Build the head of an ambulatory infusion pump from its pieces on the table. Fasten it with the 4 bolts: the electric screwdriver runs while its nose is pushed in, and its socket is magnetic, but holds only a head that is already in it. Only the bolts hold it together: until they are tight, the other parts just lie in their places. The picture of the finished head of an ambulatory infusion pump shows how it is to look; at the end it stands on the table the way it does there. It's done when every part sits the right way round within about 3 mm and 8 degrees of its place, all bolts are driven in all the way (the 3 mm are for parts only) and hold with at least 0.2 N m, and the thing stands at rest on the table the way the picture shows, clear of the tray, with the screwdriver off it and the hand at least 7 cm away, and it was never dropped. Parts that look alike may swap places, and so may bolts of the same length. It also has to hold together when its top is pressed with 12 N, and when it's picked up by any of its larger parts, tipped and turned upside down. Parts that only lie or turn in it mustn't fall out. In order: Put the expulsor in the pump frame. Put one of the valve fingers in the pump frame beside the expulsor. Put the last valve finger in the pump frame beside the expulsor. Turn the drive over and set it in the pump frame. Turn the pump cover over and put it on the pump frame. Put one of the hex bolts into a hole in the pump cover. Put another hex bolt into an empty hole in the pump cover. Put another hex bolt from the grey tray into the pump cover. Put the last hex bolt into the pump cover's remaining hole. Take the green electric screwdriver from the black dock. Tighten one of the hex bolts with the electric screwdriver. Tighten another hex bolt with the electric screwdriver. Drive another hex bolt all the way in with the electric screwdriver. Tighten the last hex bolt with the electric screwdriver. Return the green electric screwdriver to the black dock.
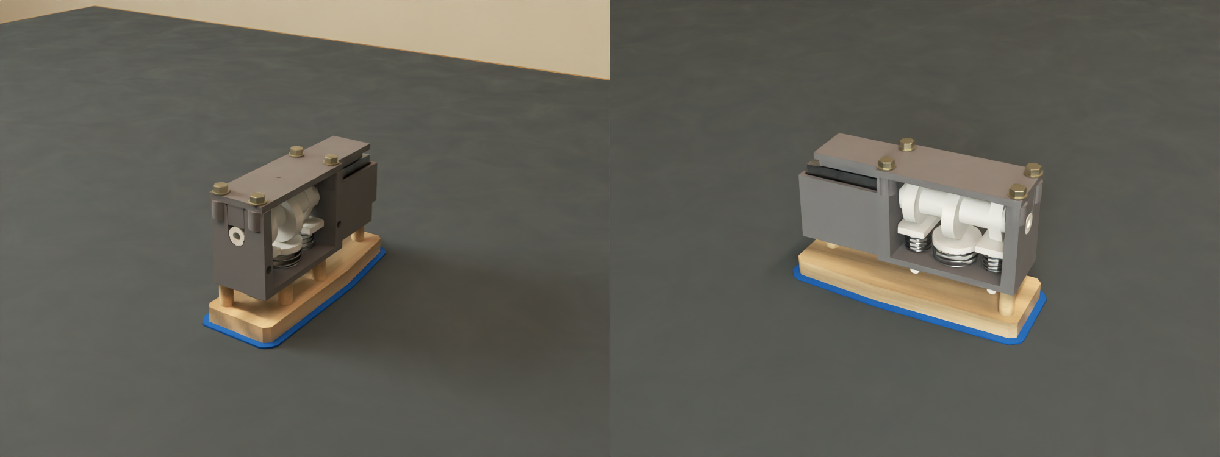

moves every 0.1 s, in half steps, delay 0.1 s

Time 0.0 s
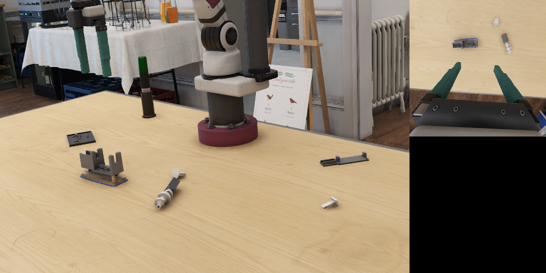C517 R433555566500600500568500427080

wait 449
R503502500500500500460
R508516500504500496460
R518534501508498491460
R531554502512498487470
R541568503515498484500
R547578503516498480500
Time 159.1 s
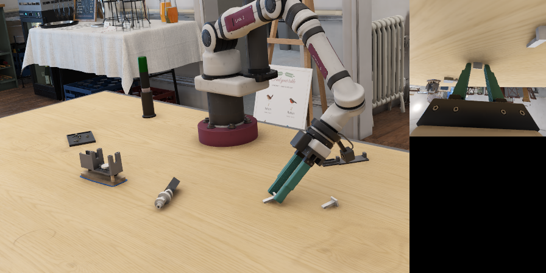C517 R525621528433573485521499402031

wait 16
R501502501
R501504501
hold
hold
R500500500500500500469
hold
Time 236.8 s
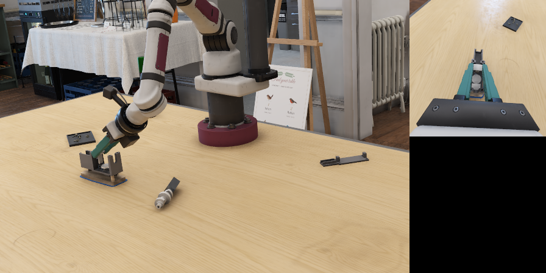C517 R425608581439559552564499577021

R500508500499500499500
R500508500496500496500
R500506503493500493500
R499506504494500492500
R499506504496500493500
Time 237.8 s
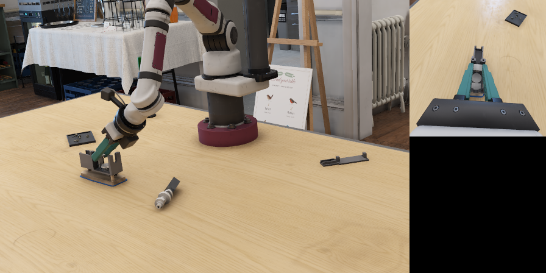C517 R425609581441564549564500577021

hold
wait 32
R500498503500500497500
R500496503
R499496501
hold
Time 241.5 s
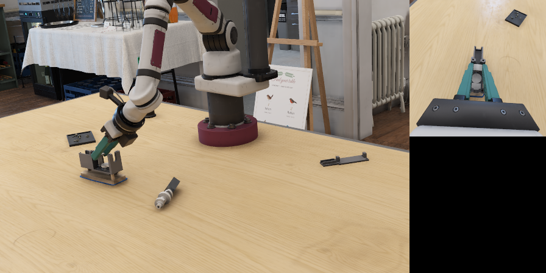C517 R425609581442565549564499577021

hold
hold
hold
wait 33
R499500501499500499500
R499500501498500496500
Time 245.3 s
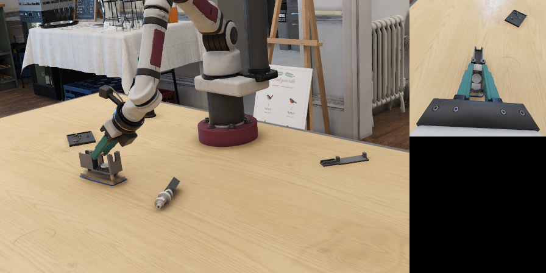C517 R425609581442565549564499577021

R499500501
hold
hold
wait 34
R500504500
R501506499
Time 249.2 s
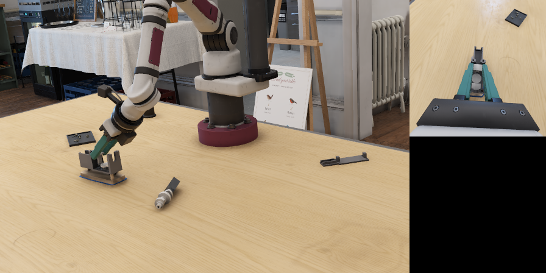C517 R424608582443566549564499577021

R501508499
R500510500
R499512501
R500500500500500500500
R500498500499500499500
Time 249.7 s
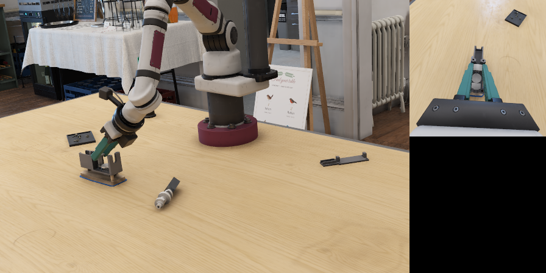C517 R425609581442565550564499577021

hold
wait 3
R500500500499500499500
hold
hold
hold
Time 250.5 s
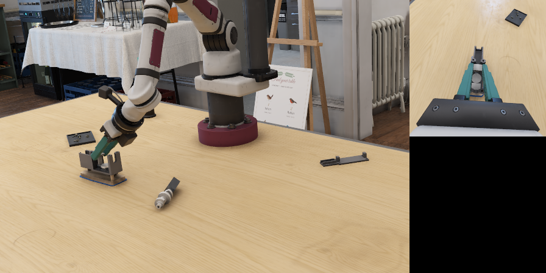C517 R425609581442566549564499577021

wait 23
R500500500499500499500
R500498500
R500496500
R500496500499500499500
hold
hold
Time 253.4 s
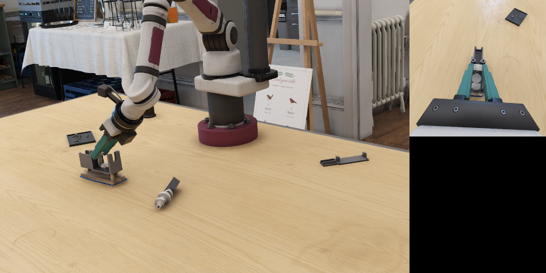C517 R425608581443567548564499577021

R500500500
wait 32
R500500500501500499500
R499500501501500496500
hold
hold
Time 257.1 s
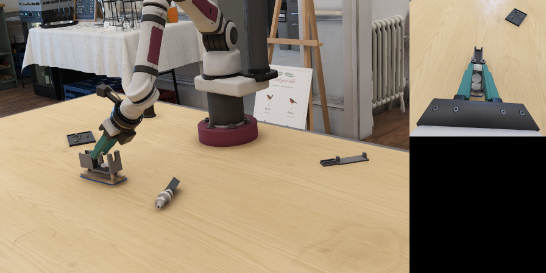C517 R424608581444567549564498577021

hold
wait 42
R501504501
R501506501
R501508501
R499510501
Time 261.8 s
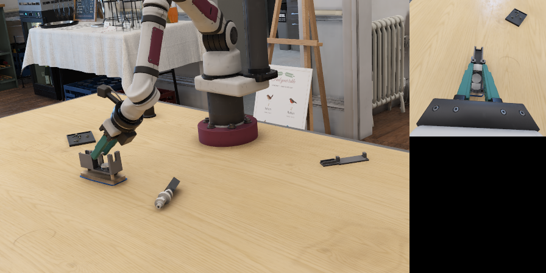C517 R425609581443566549564498577021

R497512500
R500500500500500500500
R499498501499500499500
hold
hold
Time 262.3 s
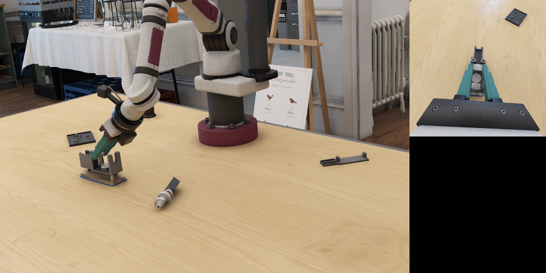C517 R425609581444567549564498577021

hold
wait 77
R500500500503500500500
R500500500504500504500
R501498499506500505500
R503498497504500507500
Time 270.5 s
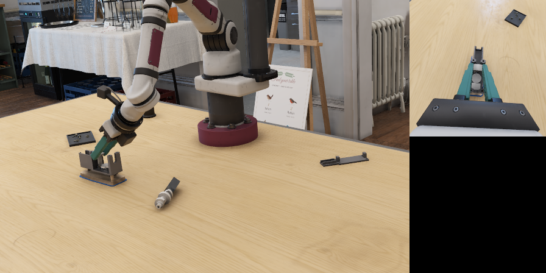C517 R425609581443565550564497577021

R501498499503500506500
hold
R500500500
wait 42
R500502500
R499504501
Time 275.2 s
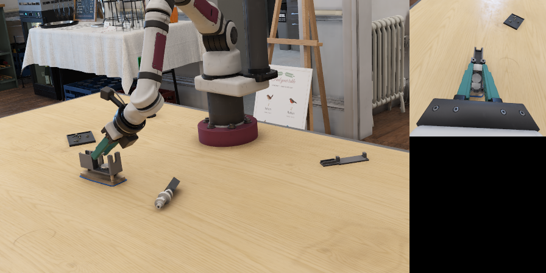C517 R425609581441562551564498577021

R499506501
R499508501499500499500
R500508503
R500506503
R500506503498500496500
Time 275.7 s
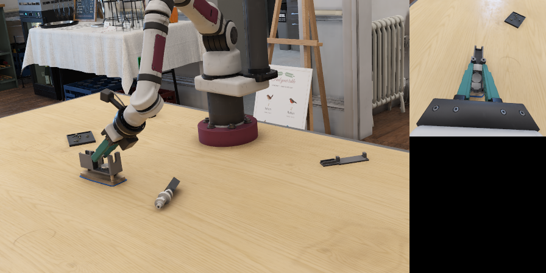C517 R425610581441563551564498577021

R500506503496502493500
R500508503494502495500
R500510503
R500512503
R501514501501500499500
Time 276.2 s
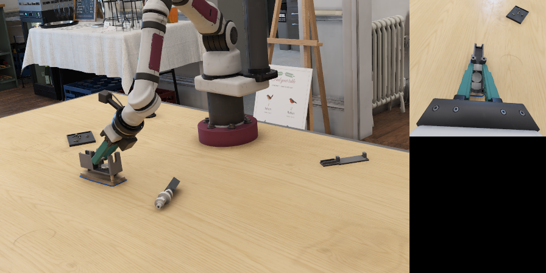C517 R424613581443566549564498577021

R503514503
R503512503
R501498501
hold
hold
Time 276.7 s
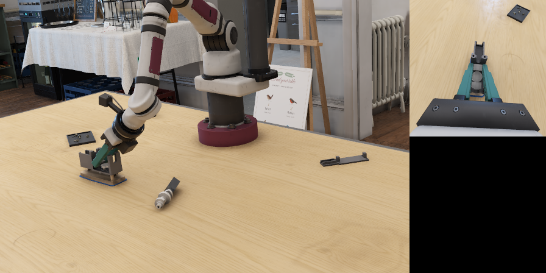C517 R425613582444566549564498577021

hold
hold
hold
hold
hold
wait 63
